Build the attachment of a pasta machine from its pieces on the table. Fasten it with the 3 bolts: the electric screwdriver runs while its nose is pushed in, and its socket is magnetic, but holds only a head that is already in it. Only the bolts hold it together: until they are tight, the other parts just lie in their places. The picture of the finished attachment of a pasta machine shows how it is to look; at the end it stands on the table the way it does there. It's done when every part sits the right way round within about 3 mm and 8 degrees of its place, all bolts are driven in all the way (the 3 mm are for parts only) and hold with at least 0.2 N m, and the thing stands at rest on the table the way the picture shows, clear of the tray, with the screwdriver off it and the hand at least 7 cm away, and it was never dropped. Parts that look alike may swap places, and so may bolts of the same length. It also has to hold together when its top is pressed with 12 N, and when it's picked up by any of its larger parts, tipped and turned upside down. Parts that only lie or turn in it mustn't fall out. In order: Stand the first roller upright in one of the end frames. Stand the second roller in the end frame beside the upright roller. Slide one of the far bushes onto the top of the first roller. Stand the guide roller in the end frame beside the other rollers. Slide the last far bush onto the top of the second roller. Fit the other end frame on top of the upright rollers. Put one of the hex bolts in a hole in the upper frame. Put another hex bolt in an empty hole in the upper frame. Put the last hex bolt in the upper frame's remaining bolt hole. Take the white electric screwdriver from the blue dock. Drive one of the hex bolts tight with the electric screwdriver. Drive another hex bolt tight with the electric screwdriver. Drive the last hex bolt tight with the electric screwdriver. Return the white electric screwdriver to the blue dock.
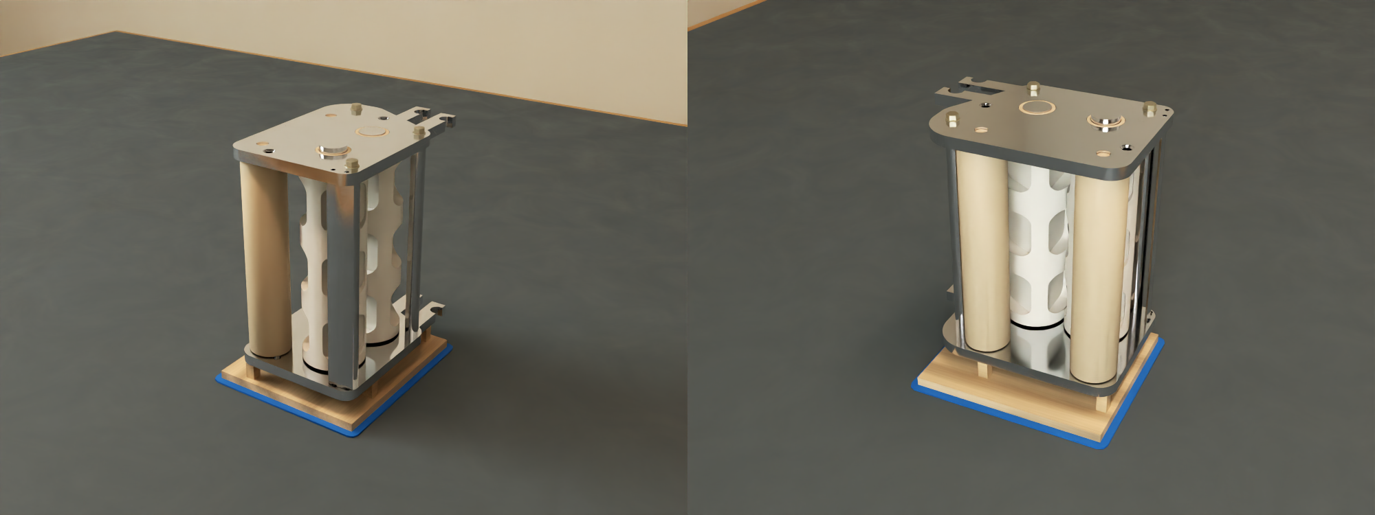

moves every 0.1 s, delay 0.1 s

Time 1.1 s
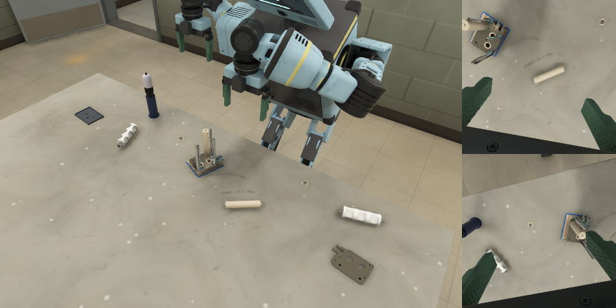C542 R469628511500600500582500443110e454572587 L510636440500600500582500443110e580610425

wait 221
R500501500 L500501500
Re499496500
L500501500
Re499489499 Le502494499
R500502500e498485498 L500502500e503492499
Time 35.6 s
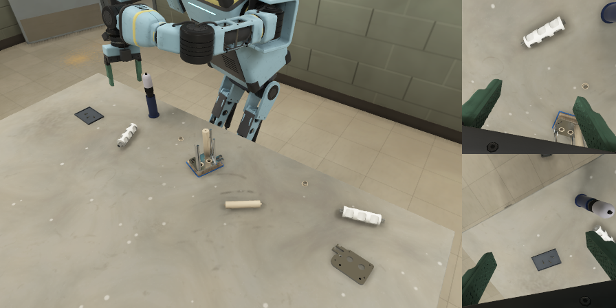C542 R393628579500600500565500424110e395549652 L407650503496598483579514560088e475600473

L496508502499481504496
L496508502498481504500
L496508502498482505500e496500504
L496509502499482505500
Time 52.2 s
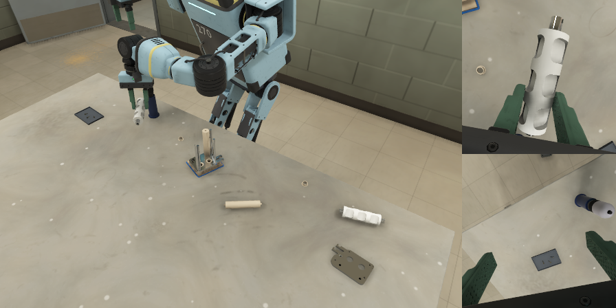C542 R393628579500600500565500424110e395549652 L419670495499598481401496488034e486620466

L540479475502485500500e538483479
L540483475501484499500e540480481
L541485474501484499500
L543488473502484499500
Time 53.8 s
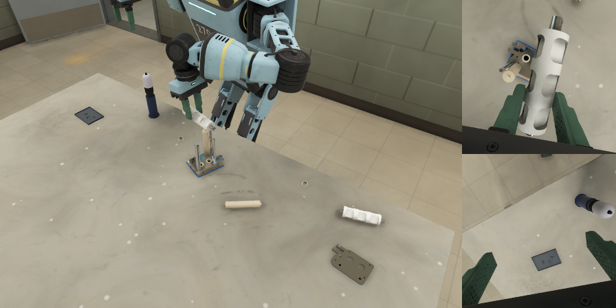C542 R393628579500600500565500424110e395549652 L470656463510599491433500425034e540609452

hold
hold
hold
hold
hold
L500500500
hold
hold
hold
L500499500
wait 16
L500498500501500501500
L500497500503500504500
L501496501506500507500
L501495502509500509500
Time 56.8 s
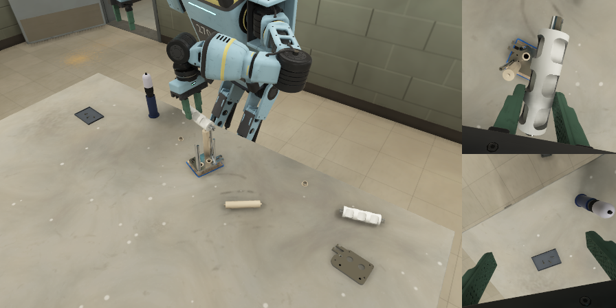C542 R392628579500600500565500424110e395549652 L470655463507599493433499425034e542609452

L502494502511500512500
L502494502512500513500
L503495503513500514500
L503495503513500514500
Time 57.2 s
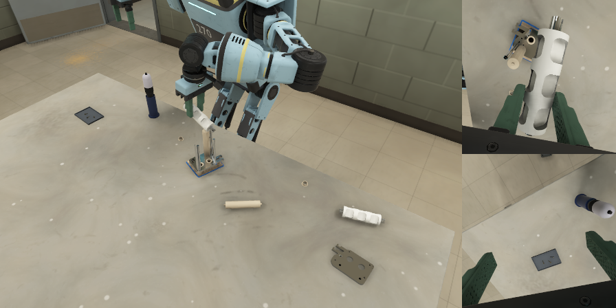C542 R393628579500600500565500424110e395549652 L471653464491599508433500425034e552610454

L503496502512500514500
L503496502512500514500
L503496501513500514500
L504496501513500514500
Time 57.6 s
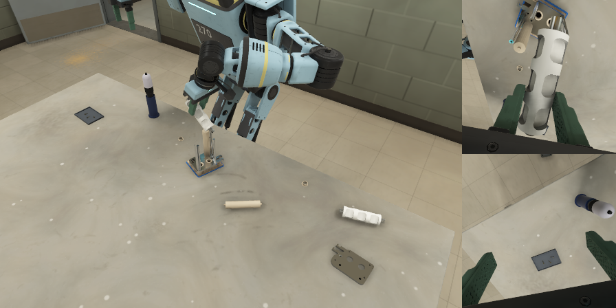C542 R393628579500600500565500424110e395549652 L472651465468590528433500426034e568610459

L505497501513500514500
L504497502513499514500
L504497502513499514500
L505498501513500514500
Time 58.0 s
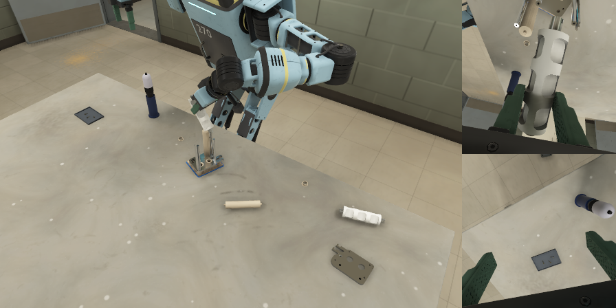C542 R393628579500600500565500424110e395549652 L474650466452577543434500425034e574610463

L505498500513500514500
L504499501513500514500
L504500501512500514500
L504501501512500514500
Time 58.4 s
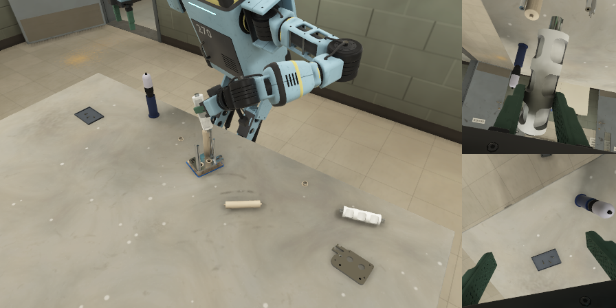C542 R393628579500600500565500424110e395549652 L476649466438555555434500425034e580609466

L504504502512501513500
L503508501511500512500
L502514501508500509500
L502520501505500505500
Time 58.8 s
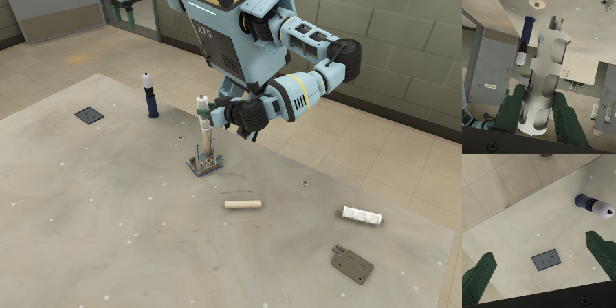C542 R393628579500600500565500424110e395549652 L477651466429532563434500425034e580610467

L501526501502500503500
L501531500501500501500
L501536500
L501540500
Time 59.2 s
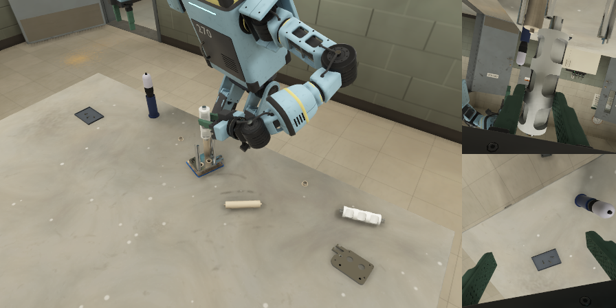C542 R393628579500600500565500424110e395549652 L478662467428525564434500425034e577614465

L500538501e486513493
L501534501
L501525500
L502520501
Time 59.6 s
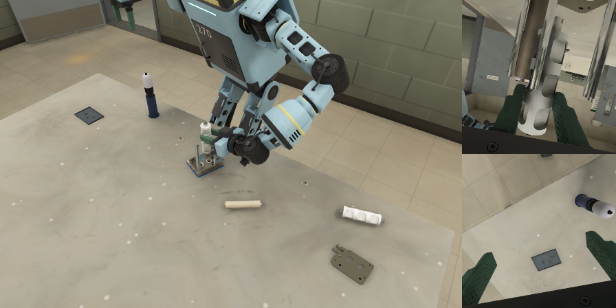C542 R393628579500600500565500424110e395549652 L478680467428526564434500425034e571621462

L501511501
L501505500
hold
hold
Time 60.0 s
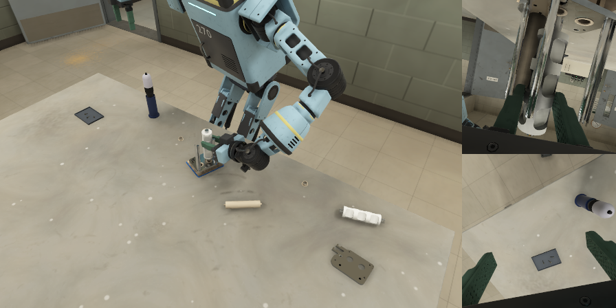C542 R393628579500600500565500424110e395549652 L479684467428526564434500425034e570622462

L500500500
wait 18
L500500501
L500502500500500501500
L500504500
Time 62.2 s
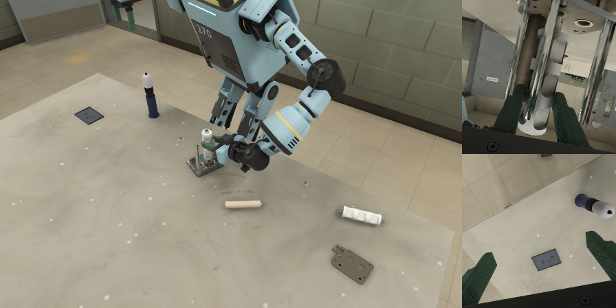C542 R393628579500600500565500424110e395549652 L479685467428526564434500425034e570622462

L500505500
L500505500
L500505500
L500500500500500500500
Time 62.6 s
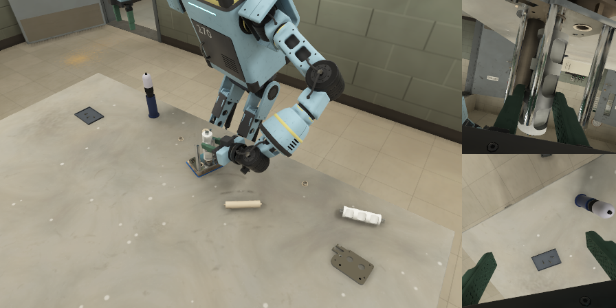C542 R393628579500600500565500424110e395549652 L479686467428525564434500425034e569623461

hold
hold
hold
hold
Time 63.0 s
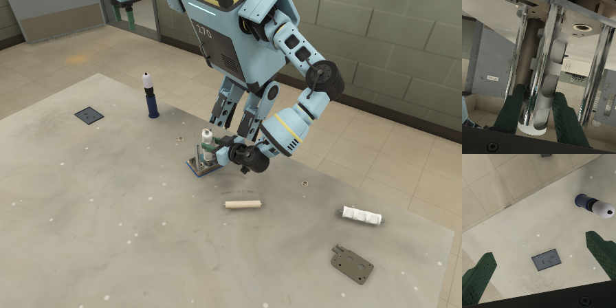C542 R393628579500600500565500424110e395549652 L479686467428525564434500425034e569623461

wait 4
L499500500
L500500500
hold
L501500500
hold
L501500501
L500500501
L499500501
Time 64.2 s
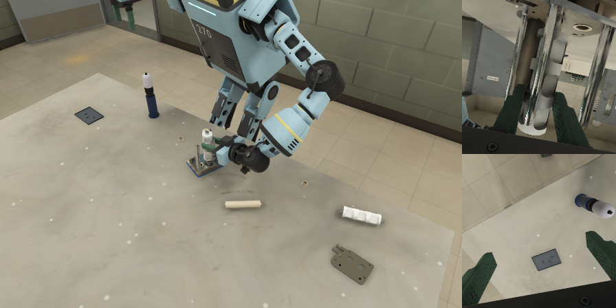C542 R393628579500600500565500424110e395549652 L479686467427525564434500425034e569623462

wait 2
L499500500
hold
L500500499
hold
L500500500
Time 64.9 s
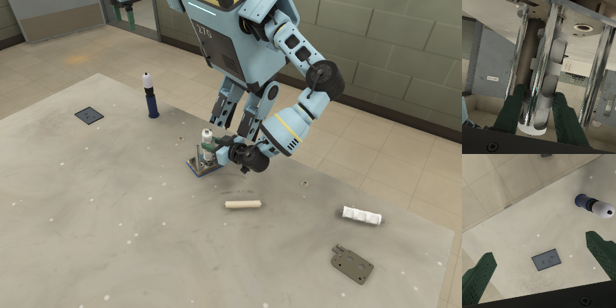C542 R393628579500600500565500424110e395549652 L479686467428525564434500425034e569623461

hold
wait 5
Le507513507
hold
L501501500
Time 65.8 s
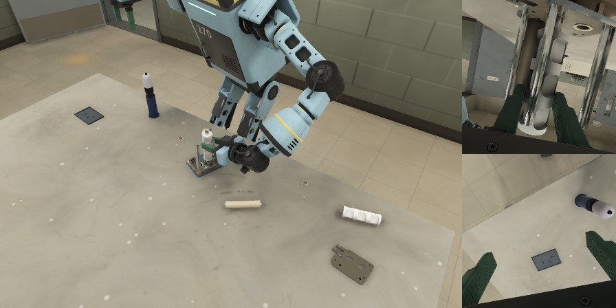C542 R393628579500600500565500424110e395549652 L479686467428525565433500426034e571626463

L501502500
L500504500
L500500500500500500500
hold
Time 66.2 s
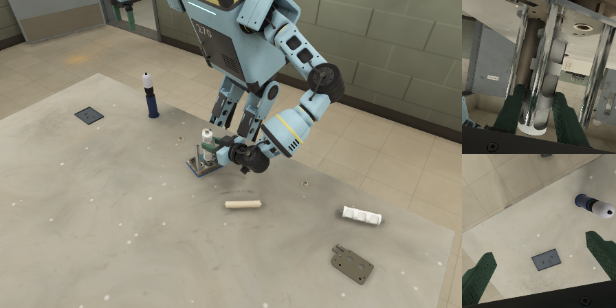C542 R393628579500600500565500424110e395549652 L479686467427524564434500425034e571627463

hold
hold
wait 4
L500500500500500499500
L499500499
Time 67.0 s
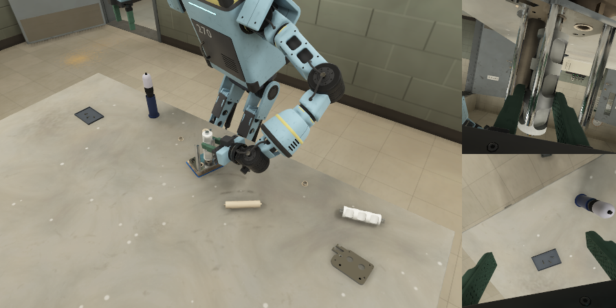C542 R393628579500600500565500424110e395549652 L479686467427524564434500425034e571626463

hold
L501500499
L501500500
L501500501
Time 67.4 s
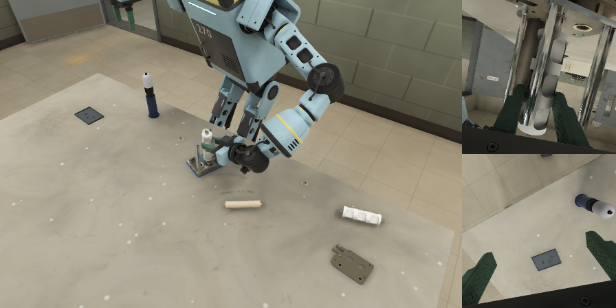C542 R393628579500600500565500424110e395549652 L479686467428525564434500425034e571626463

hold
L501500502
L500500502
L499500501
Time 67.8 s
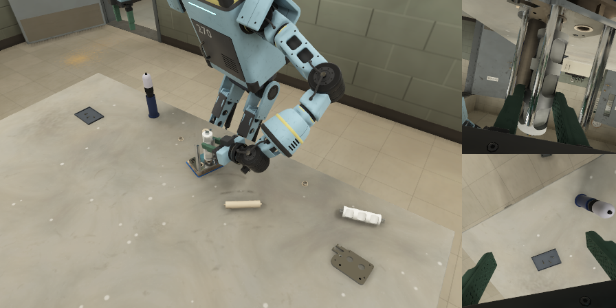C542 R393628579500600500565500424110e395549652 L479686467428525564434500425034e571626463

L498500500
hold
L498500499
hold
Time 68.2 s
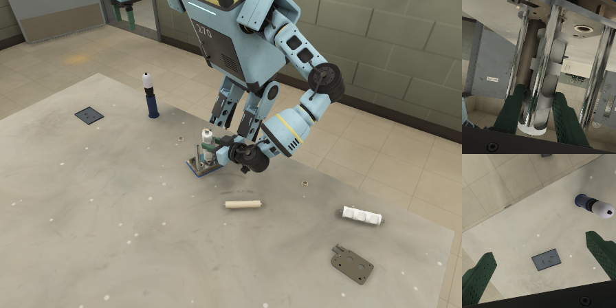C542 R393628579500600500565500424110e395549652 L479686467428526564434501425034e571626463

L500499499
L500500499
L501500499
L501500500
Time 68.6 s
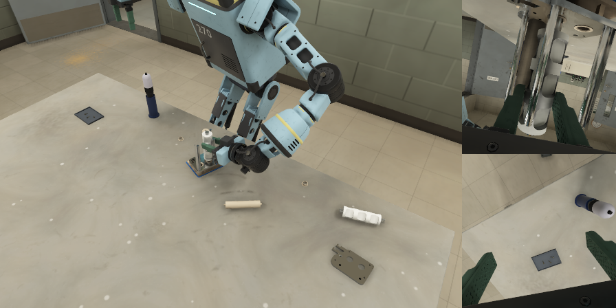C542 R393628579500600500565500424110e395549652 L479686467428525565433501425034e571626463

L501500501
L500500502
L499500502
hold
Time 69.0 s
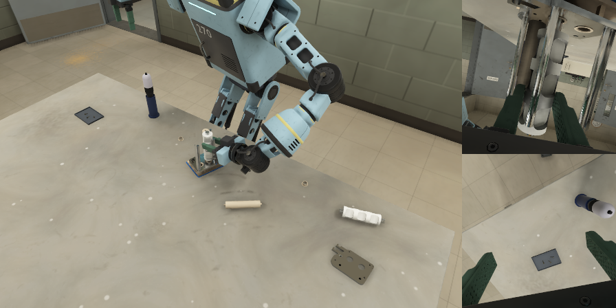C542 R393628579500600500565500424110e395549652 L479687467428525564434500425034e571626463

L498500501
L497500500
L498500499
L500500499
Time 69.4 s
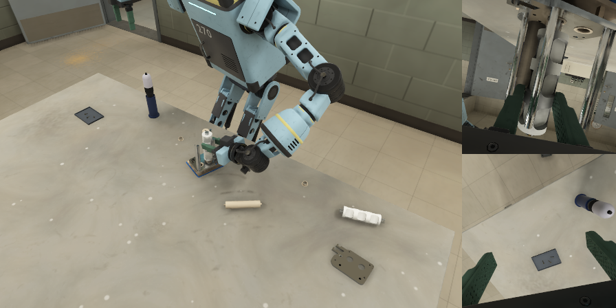C542 R393628579500600500565500424110e395549652 L479687467428526564434501425034e571626463

hold
L500500500
hold
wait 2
Le507514508
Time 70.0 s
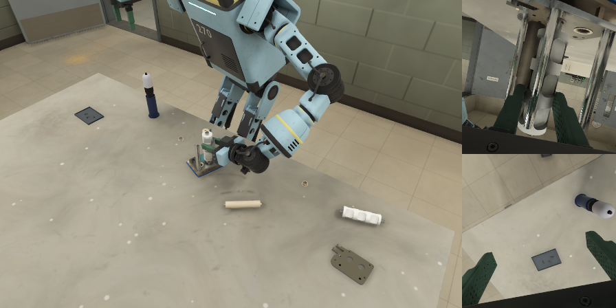C542 R393628579500600500565500424110e395549652 L479687467428525564434501425034e571627463

hold
L500500500
L500501500
L500502500
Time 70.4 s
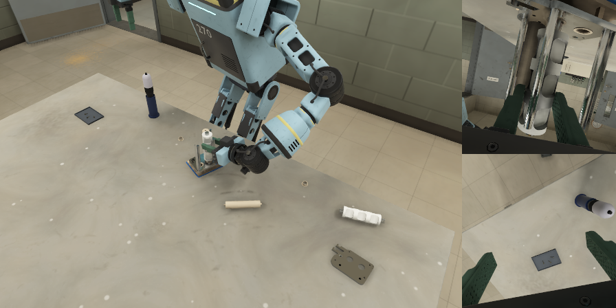C542 R393628579500600500565500424110e395549652 L479687467428525564433500425034e572630465

L500504501
L499505501
L499505501
L500504501
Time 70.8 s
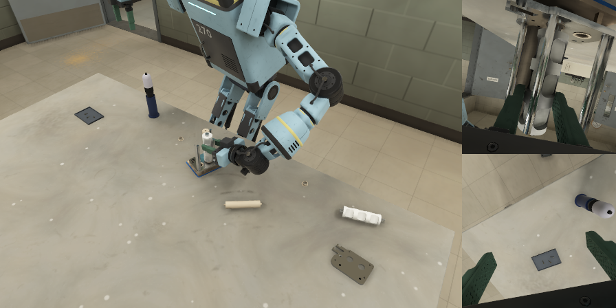C542 R393628579500600500565500424110e395549652 L479689467428525564434500425034e572631465

L500504500
L500504500
hold
hold
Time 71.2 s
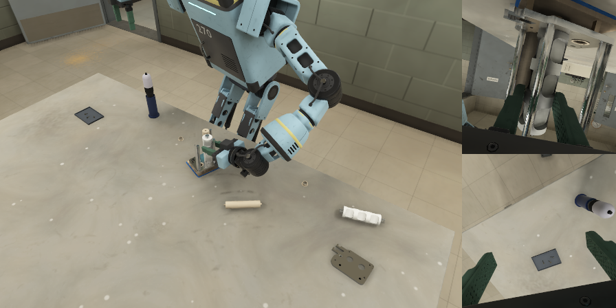C542 R393628579500600500565500424110e395549652 L479690467428525564433500425034e571633466

hold
L500500500
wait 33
L499500501500500500514
L499500501500500500505
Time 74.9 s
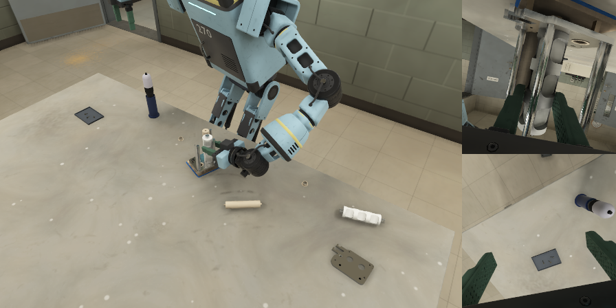C542 R393628579500600500565500424110e395549652 L479690467428525564434500425034e571633466

hold
L500500500
hold
L502498498
L504495495
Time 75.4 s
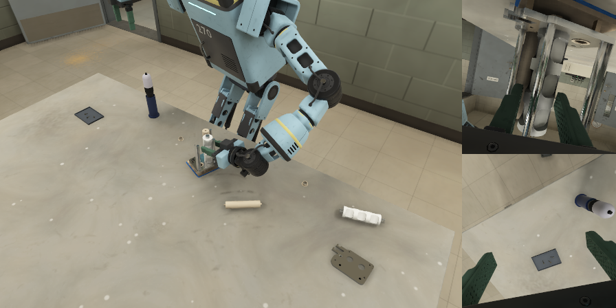C542 R393628579500600500565500424110e395549652 L479690467428525564434500425039e571633466

L507490493
L509485492
L511477491
L511471491499500500503
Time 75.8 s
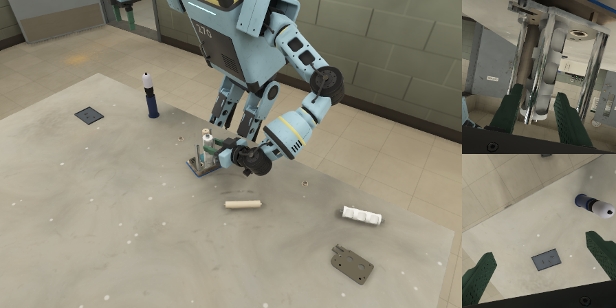C542 R393628579500600500565500424110e395549652 L482686465428525564434500425039e573629465

L508468493496501499500
L505470496494502498495
L502476498490502497500
L500483500487503497494
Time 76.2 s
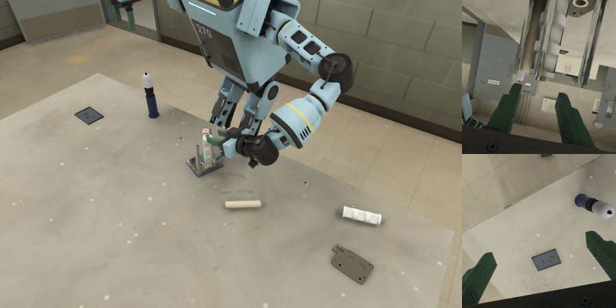C542 R393628579500600500565500424110e395549652 L485672462429531563432497426038e579616466

L498489502484504496500
L497493502483504495500
L496495503483505494500
L496496503483506494500
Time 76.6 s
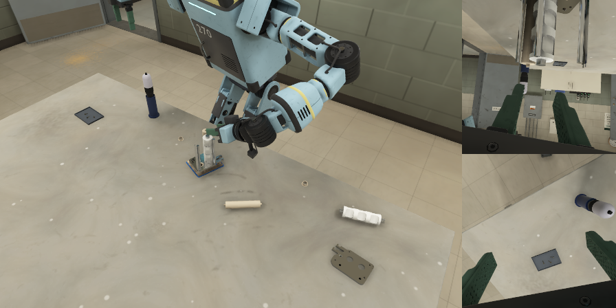C542 R393628579500600500565500424110e395549652 L485668462434548559429486432036e580611467

L497498502483506494503
L497498502484506494500
L497499503484507494495
L497499503484508493500
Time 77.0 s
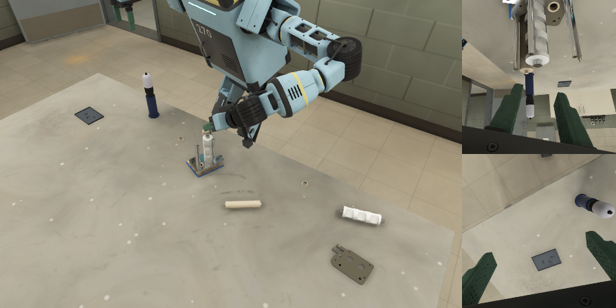C542 R393628579500600500565500424110e395549652 L483667463445567550421477443039e581609467

L497500502485508493500
L497501502485508493500
L498501502485508493500
L498502502486509492500
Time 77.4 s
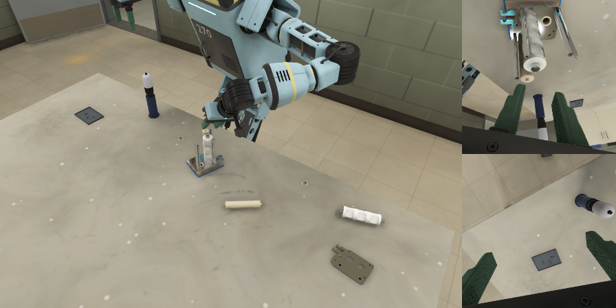C542 R393628579500600500565500424110e395549652 L482667465458582538413474459034e578612465

L497502502486509491503
L497503502486509491497
L497504502487510491500
L498504502487510490500
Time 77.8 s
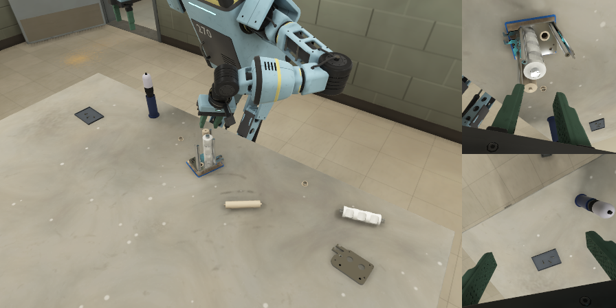C542 R393628579500600500565500424110e395549652 L481668465473593524405478476031e572619462

L498505502488510490500
L499505502488510490500
L499505502490509491500
L499504501492508492500
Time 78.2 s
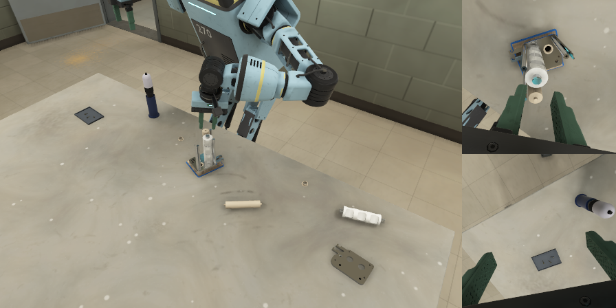C542 R393628579500600500565500424110e395549652 L480670466489599509401490494031e562626459

L499503501494506494500
L499502500496503496500
hold
hold
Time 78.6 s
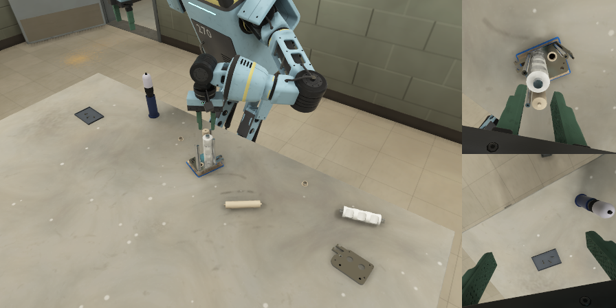C542 R393628579500600500565500424110e395549652 L479671467499600500400499503031e555630458

hold
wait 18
L500501500500501500491
L500504500
L501507500
